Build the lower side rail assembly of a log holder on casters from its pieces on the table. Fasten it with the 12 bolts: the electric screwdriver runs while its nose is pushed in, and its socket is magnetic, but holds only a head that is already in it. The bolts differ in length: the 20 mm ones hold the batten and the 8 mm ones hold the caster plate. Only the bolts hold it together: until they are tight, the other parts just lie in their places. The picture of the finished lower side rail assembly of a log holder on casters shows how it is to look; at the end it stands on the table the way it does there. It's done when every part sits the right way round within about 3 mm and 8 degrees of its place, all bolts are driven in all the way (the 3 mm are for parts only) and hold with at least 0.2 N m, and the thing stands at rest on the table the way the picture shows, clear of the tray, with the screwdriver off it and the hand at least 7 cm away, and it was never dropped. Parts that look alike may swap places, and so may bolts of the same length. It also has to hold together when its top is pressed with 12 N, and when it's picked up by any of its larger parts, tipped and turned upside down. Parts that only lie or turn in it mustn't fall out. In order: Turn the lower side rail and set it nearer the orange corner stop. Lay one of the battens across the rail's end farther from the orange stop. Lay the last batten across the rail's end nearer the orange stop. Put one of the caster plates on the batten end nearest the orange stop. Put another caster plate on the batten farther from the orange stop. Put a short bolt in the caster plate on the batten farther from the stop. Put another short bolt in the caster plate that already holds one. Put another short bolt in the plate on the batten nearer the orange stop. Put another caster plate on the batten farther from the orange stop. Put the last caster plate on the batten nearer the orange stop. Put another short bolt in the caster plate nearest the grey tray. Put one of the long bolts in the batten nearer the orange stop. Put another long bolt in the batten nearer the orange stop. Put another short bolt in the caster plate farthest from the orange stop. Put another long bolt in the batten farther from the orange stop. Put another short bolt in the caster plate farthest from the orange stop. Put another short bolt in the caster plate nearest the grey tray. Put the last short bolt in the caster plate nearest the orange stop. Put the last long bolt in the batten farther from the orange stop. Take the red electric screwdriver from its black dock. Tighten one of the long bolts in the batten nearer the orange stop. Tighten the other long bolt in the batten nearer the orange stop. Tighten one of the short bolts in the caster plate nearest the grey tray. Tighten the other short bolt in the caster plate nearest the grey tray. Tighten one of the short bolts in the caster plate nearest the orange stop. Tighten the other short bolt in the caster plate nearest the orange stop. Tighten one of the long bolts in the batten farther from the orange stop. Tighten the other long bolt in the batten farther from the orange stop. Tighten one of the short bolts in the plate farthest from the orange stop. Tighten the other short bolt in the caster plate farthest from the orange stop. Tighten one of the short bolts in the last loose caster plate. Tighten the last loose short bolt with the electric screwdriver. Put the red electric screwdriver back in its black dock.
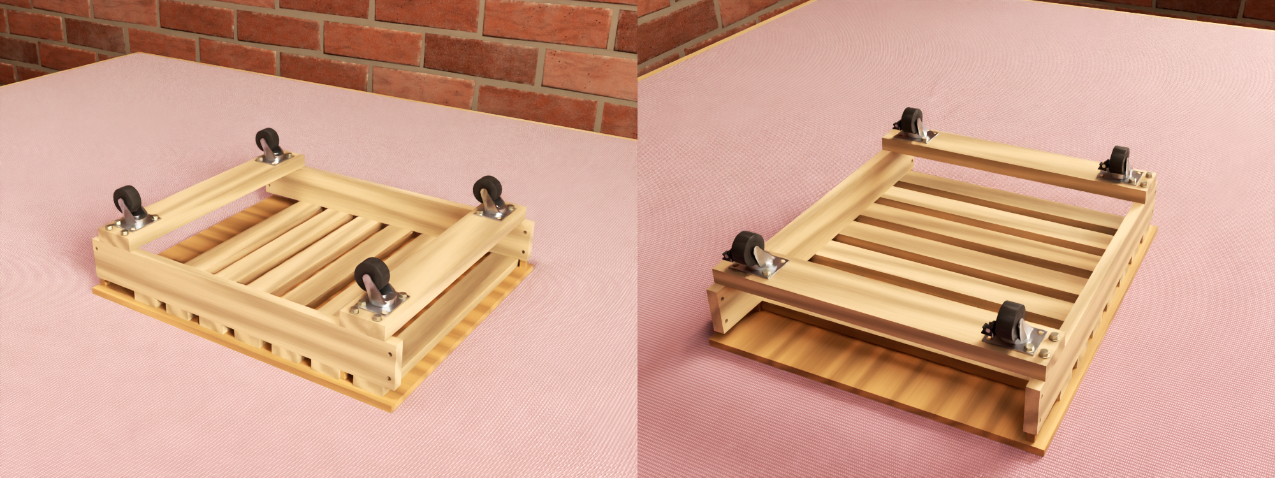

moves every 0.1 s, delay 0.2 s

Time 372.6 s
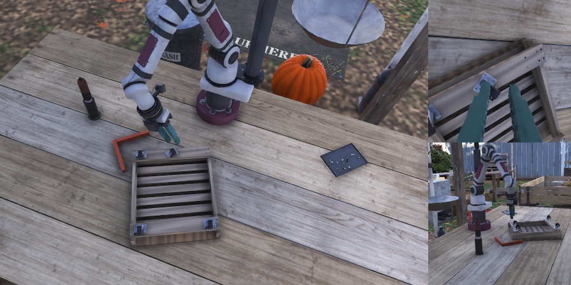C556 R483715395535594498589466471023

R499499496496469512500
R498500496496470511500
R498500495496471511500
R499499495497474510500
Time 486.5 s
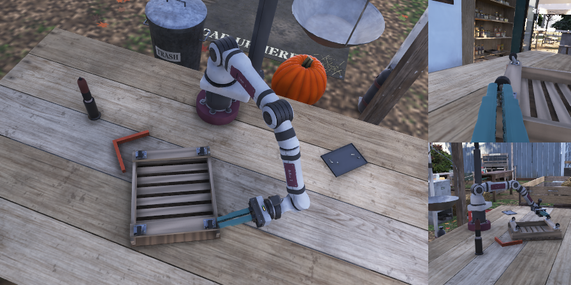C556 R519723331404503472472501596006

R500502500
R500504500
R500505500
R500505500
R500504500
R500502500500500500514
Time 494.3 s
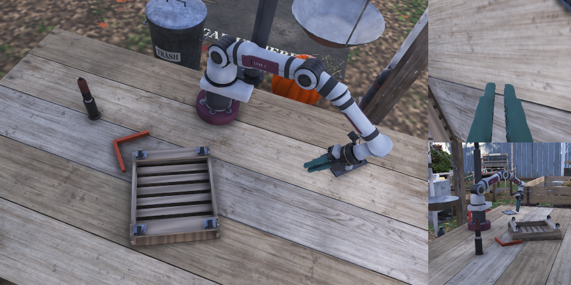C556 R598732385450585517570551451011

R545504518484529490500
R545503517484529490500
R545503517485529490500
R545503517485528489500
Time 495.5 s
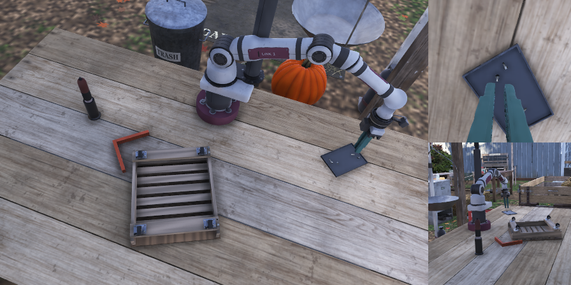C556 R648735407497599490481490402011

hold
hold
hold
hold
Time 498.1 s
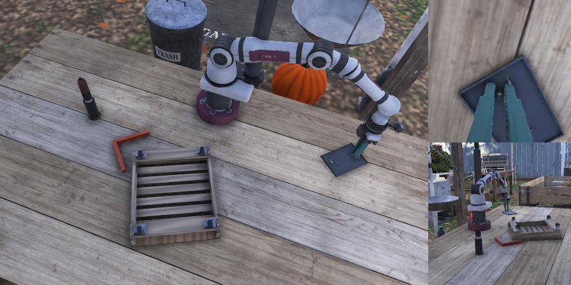C556 R649744407499599489483489402011

hold
hold
R500500499500500500489
hold
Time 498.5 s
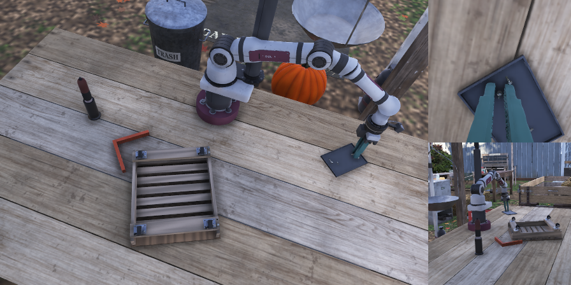C556 R649744407499599489483489402011

R500501500
hold
hold
hold
hold
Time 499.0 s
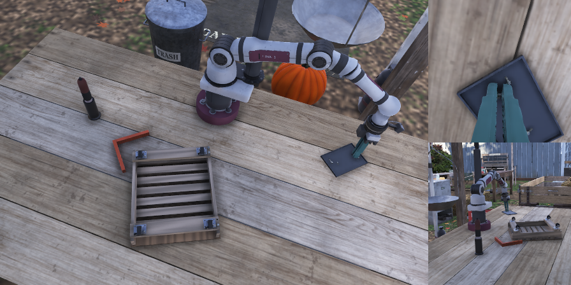C556 R649744407499599489483489402006

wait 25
R500500500
R500499500
R500496500
R500493501
R499492501
R499492501
R498492499
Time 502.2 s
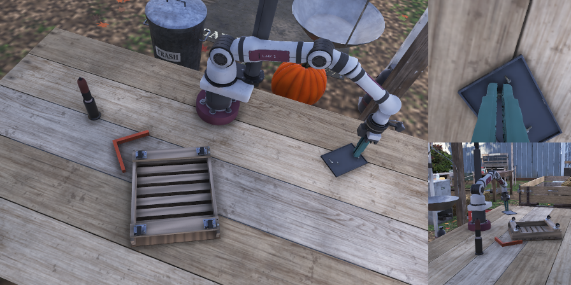C556 R650742407499599489483489402006

R494494497502499500500
R489497494505499500500
R482497489507499500500
R474497486509498500500
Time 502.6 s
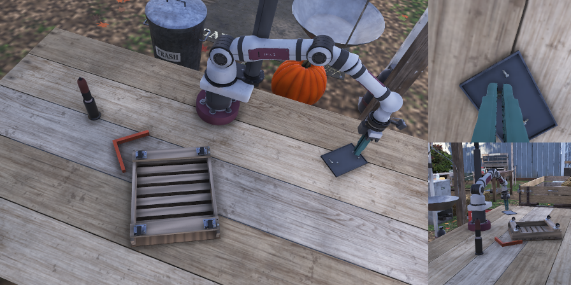C556 R648739406499600490484490402006

R466497482512498499500
R460497479514498498500
R457496478514497497500
R457495477512497496500
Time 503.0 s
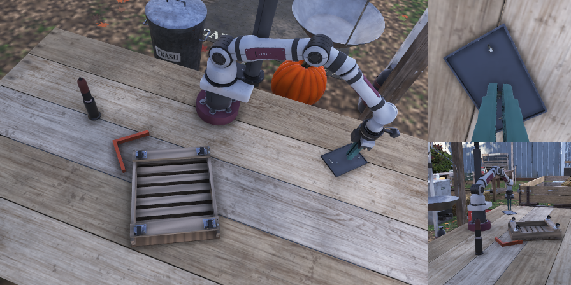C556 R638738400500600504486504401006

R456495477511498494500
R454495478511498493500
R454495478510498492500
R455496479508499491500
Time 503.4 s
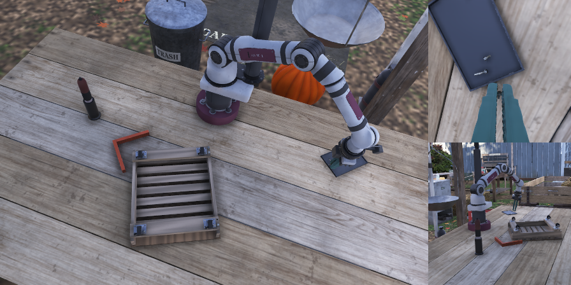C556 R619736389507597523491523403006

R455495480507500490500
R455493481506500489500
R455493481504500488500
R455494481503501488500
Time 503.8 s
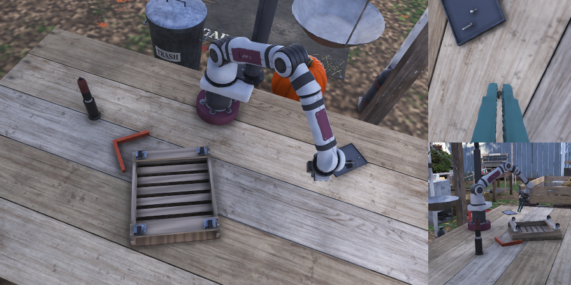C556 R600734379521591535496537407006

R454495481502502488500
R454495481500502487500
R454495482499503486500
R454496483498504486500
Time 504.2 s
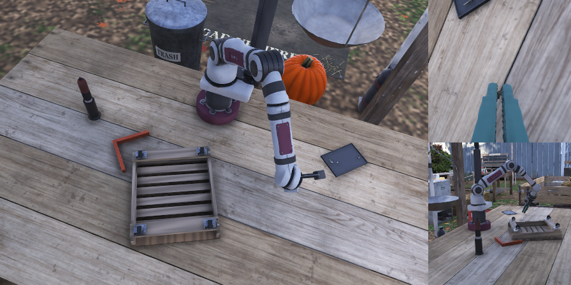C556 R580731370539584539502542409006

R453495483497505486500
R452494483495505486500
R451493482494506486500
R451493482493507486500
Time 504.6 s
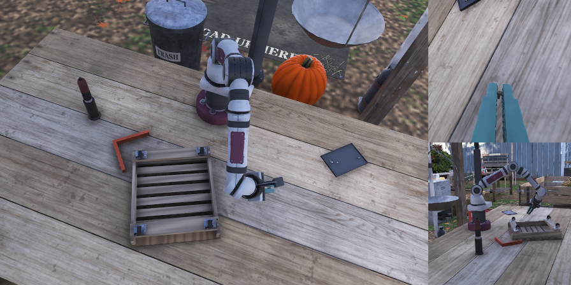C556 R560728362558574534505538408006

R451494483492508486500
R451493483491509486500
R451493484490509486500
R452493485489510487500
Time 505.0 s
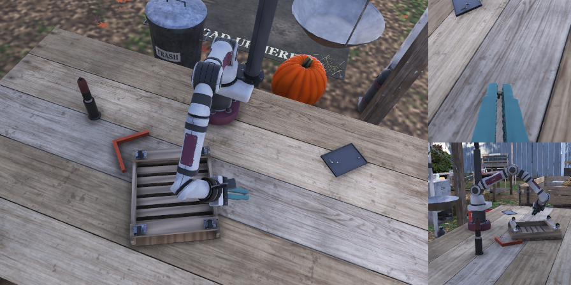C556 R539725353576561520503528404006

R455493483488512487500
R459494480487513487500
R469497478487512488500
R479501478489510489500
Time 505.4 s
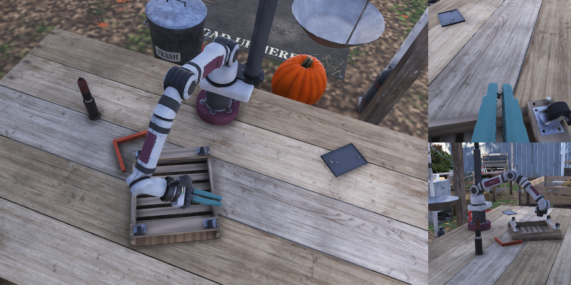C556 R518722346589545499492513401006

R489505481492507492500
R497507485494505495500
R501506491
R503505496499502499500
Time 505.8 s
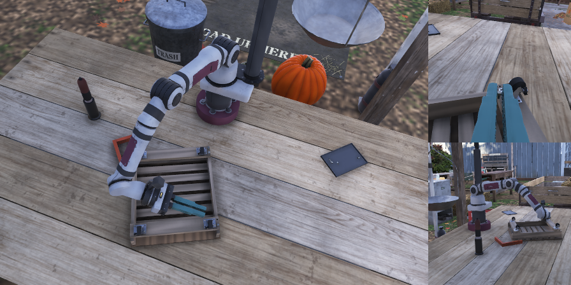C556 R509722337594529481480500402006

hold
hold
hold
hold
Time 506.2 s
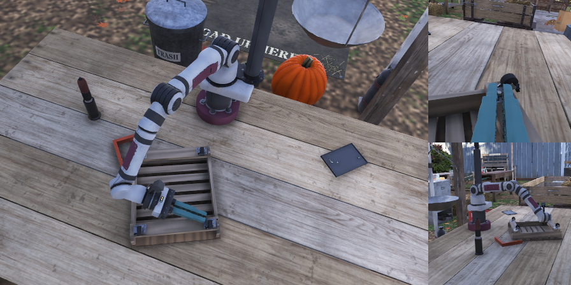C556 R509724334594525477477498403006

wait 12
R500501500
R500502500
R501503499
R501503499
R501503500
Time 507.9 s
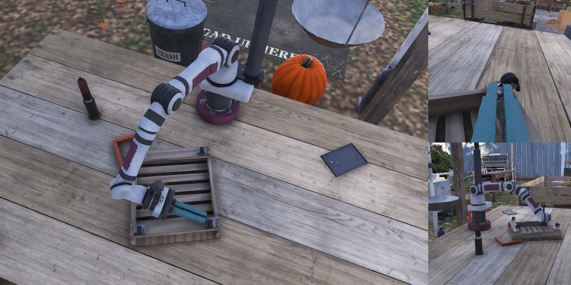C556 R509724334594526477477498403006

R501502500
R501502499
hold
hold
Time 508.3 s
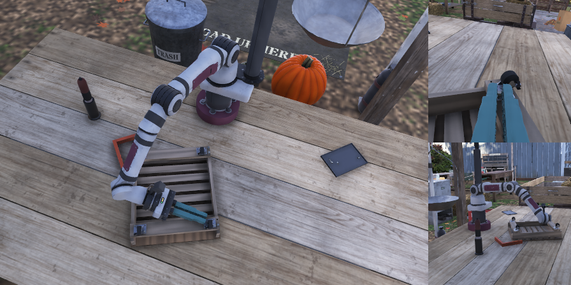C556 R510725334594525477477498403006

R500501500
hold
R500500500
hold
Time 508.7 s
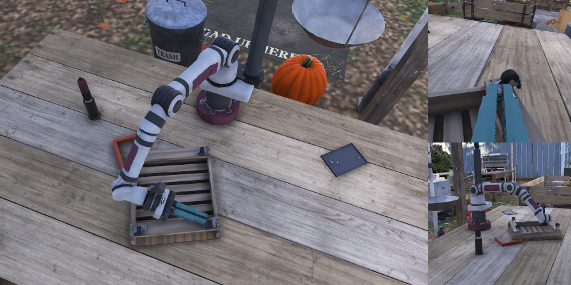C556 R510726334594526477477498403006

hold
R500500500500500500504
R500501500
R500502500
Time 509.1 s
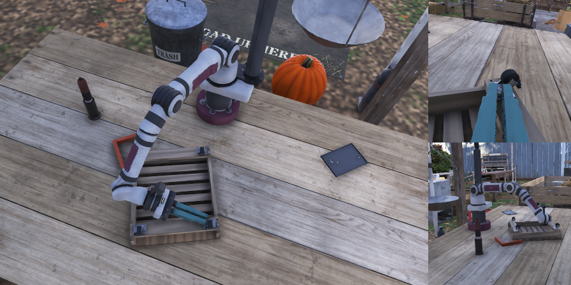C556 R510726334594526477477498403006

R500502500
R500502500
R500502500
R500502500500500501514
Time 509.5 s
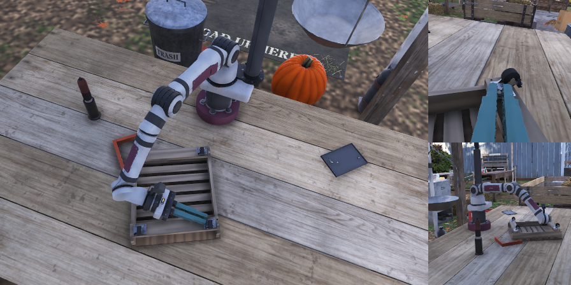C556 R510726334594525477477498403006

R500502500500500501504
R500501500500500500494
hold
hold
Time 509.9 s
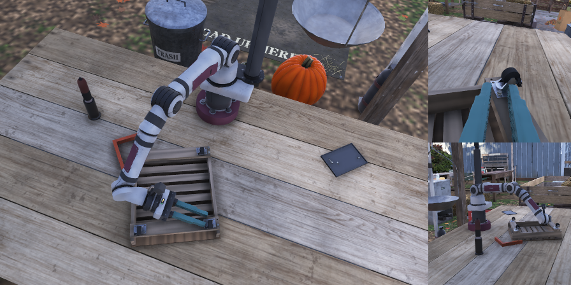C556 R510726334594525477477498403020

R500501500500500501496
hold
hold
hold
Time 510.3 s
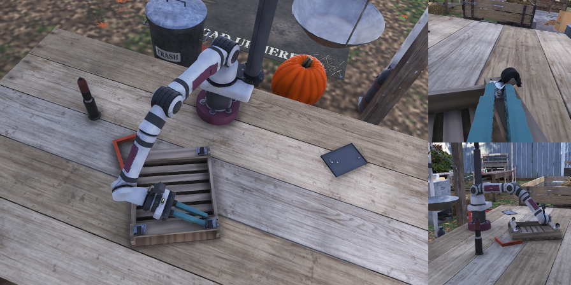C556 R510726334594525477477498403010

hold
hold
hold
hold
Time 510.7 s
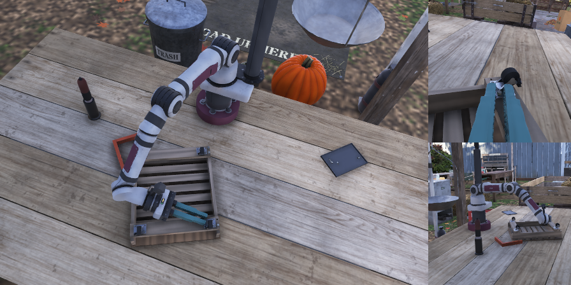C556 R510726334594525477477498403009

hold
hold
hold
hold
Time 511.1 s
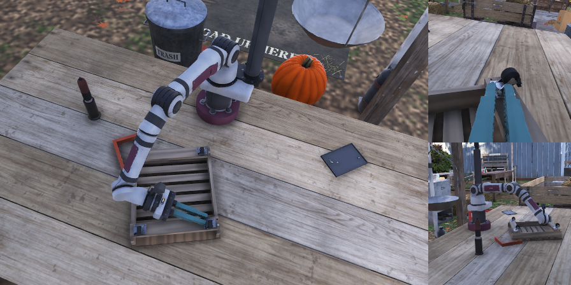C556 R510726334594525477477498403009

hold
hold
hold
hold
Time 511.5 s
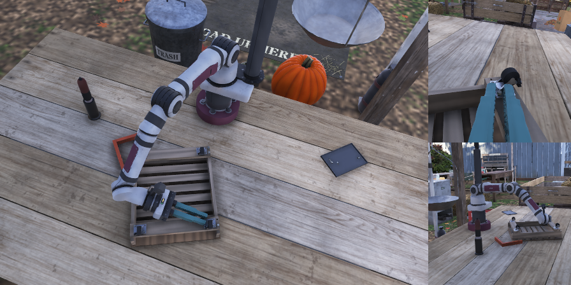C556 R510726334594525477477498403009

hold
hold
hold
hold
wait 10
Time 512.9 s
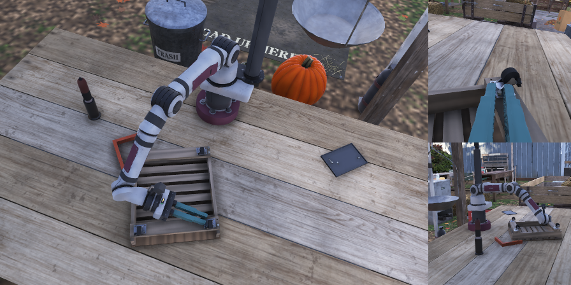C556 R510726334594525477477498403009

hold
hold
hold
hold
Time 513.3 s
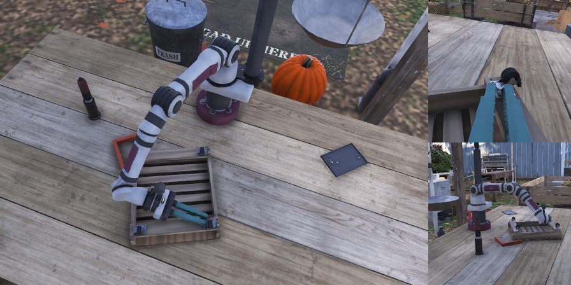C556 R510726334594525477477498403009

hold
hold
hold
hold
hold
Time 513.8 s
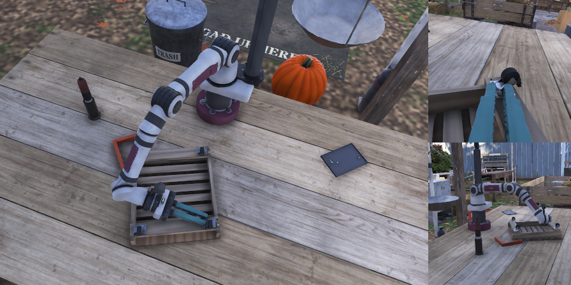C556 R510726334594525477477498403009

hold
hold
hold
hold
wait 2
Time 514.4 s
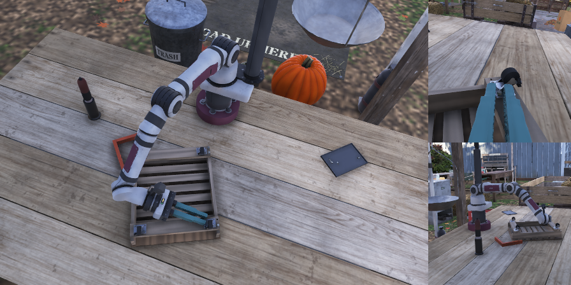C556 R510726334594525477477498403009

hold
hold
hold
hold
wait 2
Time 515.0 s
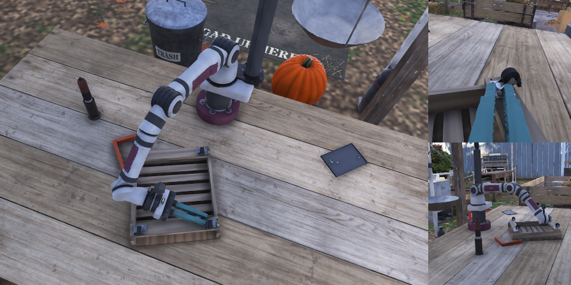C556 R510726334594525477477498403009

hold
hold
hold
hold
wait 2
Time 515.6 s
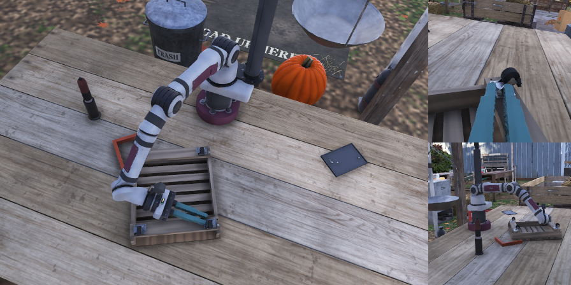C556 R510726334594525477477498403009

hold
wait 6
R499500501
R498499501
R497498501
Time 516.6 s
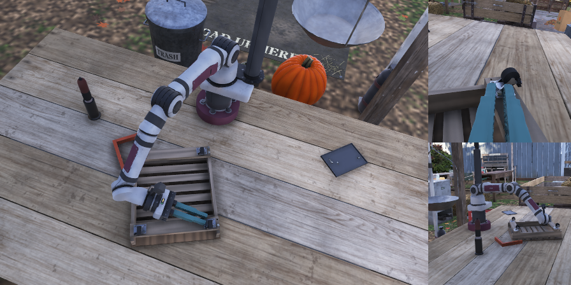C556 R510726334594525477477498403009

R496497501
R496497501
R495495502
R495492503
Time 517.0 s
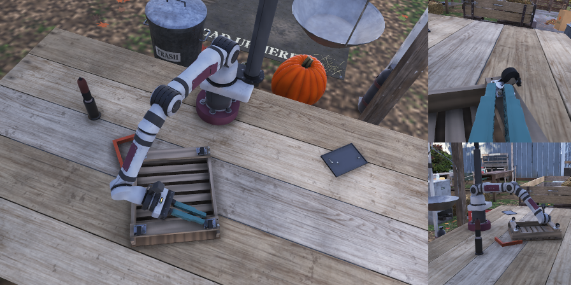C556 R509726334594526477477498403009

R498489506498497500500
R502487509496493500500
R510488514494489501500
R519490519491485502500
